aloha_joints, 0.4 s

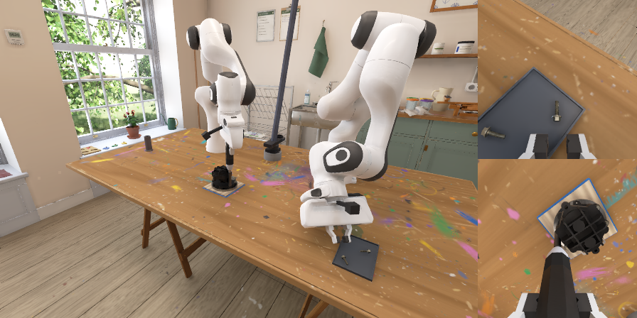R joints 16 12 29 128 -8 42 89, 443 23 948, 0 0 -100, -62 -78 0, 30. L joints -43 28 29 137 -135 37 -32, 555 482 811, 55 45 -71, 64 -77 0, 16. Camera 1137 532 1252, -77 -52 -37, -56 83 0
[-0.748, 0.483, 0.503, 2.393, -2.363, 0.643, -0.550, 0.20, 0.272, 0.211, 0.514, 2.237, -0.145, 0.727, 1.557, 0.37]

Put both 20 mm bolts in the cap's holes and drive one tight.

[-0.740, 0.546, 0.484, 2.342, -2.377, 0.658, -0.556, 0.20, 0.263, 0.158, 0.524, 2.227, -0.108, 0.775, 1.529, 0.00]
